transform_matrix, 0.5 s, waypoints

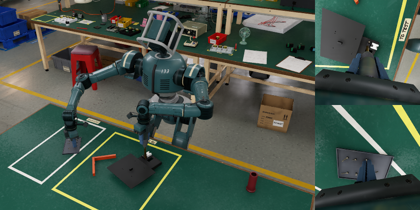R 529 -331 15, 0 1 -100, 54 84 0, 2. L 441 108 158, -1 -1 -100, -98 18 1, 37. Base. Camera 1550 816 1202, -74 -42 -53, -49 87 -1
right matrix: -0.839 0.544 0.000 0.529 0.544 0.839 0.006 -0.331 0.003 0.005 -1.000 0.015; gripper: 0.002
left matrix: -0.176 -0.984 -0.007 0.441 -0.984 0.176 -0.006 0.108 0.007 0.006 -1.000 0.158; gripper: 0.037
base: 0.000 0.000 0.000

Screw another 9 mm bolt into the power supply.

right matrix: -0.832 0.555 0.001 0.529 0.555 0.832 0.006 -0.331 0.003 0.005 -1.000 0.015; gripper: 0.000
left matrix: -0.177 -0.984 0.002 0.441 -0.984 0.177 -0.005 0.109 0.005 -0.003 -1.000 0.154; gripper: 0.000
